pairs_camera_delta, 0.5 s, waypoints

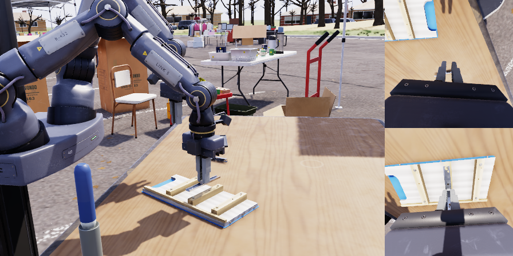R 30 134 1002, 3 96 27, 72 16 -67, 7. L -51 -27 1215, 3 96 27, -61 -19 77, 12. Base. Camera 1231, -4 -96 -27

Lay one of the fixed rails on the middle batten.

R: position x=+1 y=+14 z=+3 rotation rx=+0.2 ry=+0.3 rz=+0.0 grip=-6 | L: position x=+0 y=+0 z=+0 | base forward=+0 left=+0 turn_left=+0.0
